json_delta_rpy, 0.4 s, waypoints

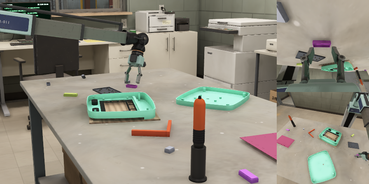R 860 62 39, -35 -30 -89, 67 -75 -1, 55. Base. Camera 70 -1856 473, 38 89 -23, 92 -40 -1

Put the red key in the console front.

{"arm": {"position": {"x": 8.1, "y": -14.6, "z": 6.9}, "rotation": {"roll": -0.2, "pitch": 0.4, "yaw": 27.7}, "grip": 0.41}}
